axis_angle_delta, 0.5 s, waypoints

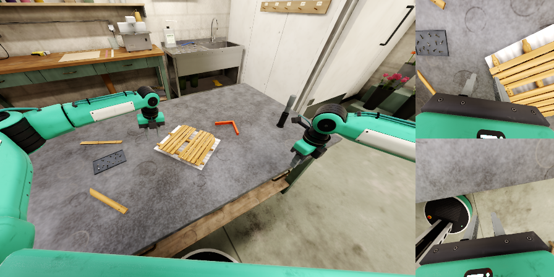R 484 -330 153, 0 0 -100, 50 -87 0, 30. L 639 305 126, -3 17 -99, 47 -87 -16, 40. Base. Camera 137 4 598, 72 4 -69, 5 -100 0

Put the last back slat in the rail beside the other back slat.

right position: 0.0 0.0 0.0
left position: 1.9 13.6 0.7; rotation: 0.11 -0.19 0.97 33.5
base: 0.0 0.0 0.0
